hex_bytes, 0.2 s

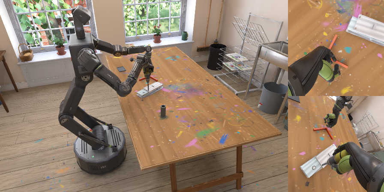R 3 797 1526, 4 100 -4, 42 2 91, 26, tips 17 28 123, 24 68 125, 6 69 125, -10 43 56, -22 42 51. L -18 897 1806, -61 73 -31, -77 -63 3, 3, tips 18 -34 106, 18 -60 108, 7 -44 74, -10 -40 66, -21 -39 60. Base. Camera 980, -2 55 84, 100 3 0

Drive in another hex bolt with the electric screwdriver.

8B084A7EB8726EF7FFE307F77F48008008008008008008008008008008008008008017FA7FF800800800F7C800800800800800800800800800800800800800800800800800800
